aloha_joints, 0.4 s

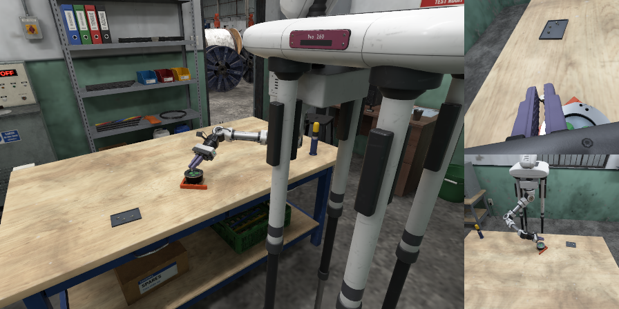R joints 57 59 -94 102 -62 66 -73, 653 186 115, -26 85 -45, 96 29 -2, 8. Torso joints 687. Base. Camera -361 636 678, 75 -50 -42, -56 -83 -2
[0.996, 1.028, -1.648, 1.774, -1.077, 1.158, -1.278, 0.08, 0.687, 0.000, 0.000, 0.000]

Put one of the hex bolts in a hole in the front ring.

[1.081, 0.946, -1.662, 1.705, -1.016, 1.215, -1.398, 0.00, 0.687, 0.000, 0.000, 0.000]
